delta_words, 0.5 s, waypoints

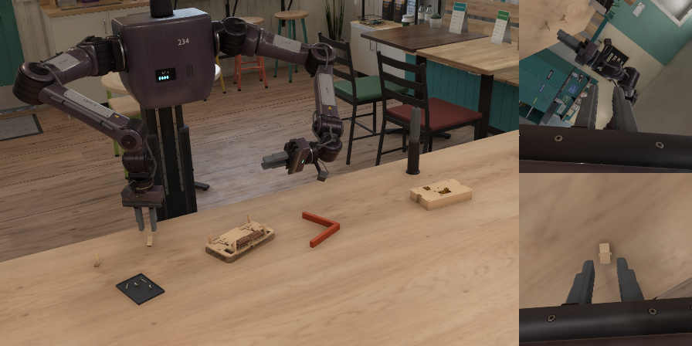R -365 839 1536, 0 100 0, -99 0 16, 26. L -18 701 1632, -91 0 -42, 21 -86 -46, 16. Base. Camera 1662, -2 41 91, 100 5 0

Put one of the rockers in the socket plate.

R down 33 ccw 1 L right 0 B500500500
